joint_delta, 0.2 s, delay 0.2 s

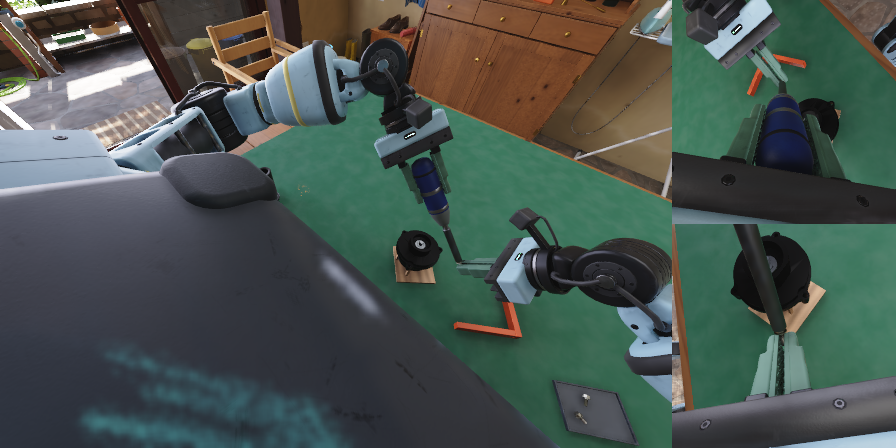R joints 93 28 -80 100 -95 60 -24, 481 10 127, 0 57 -82, 100 0 -1, 4. L joints 89 50 -57 106 -72 74 -90, 478 137 255, -5 -70 -72, -65 57 -51, 37. Torso joints 430. Head 45 55. Camera 153 51 569, 41 41 -82, 71 -71 0

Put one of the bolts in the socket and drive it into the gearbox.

R502497504502503499502497 L497500501503498492500490
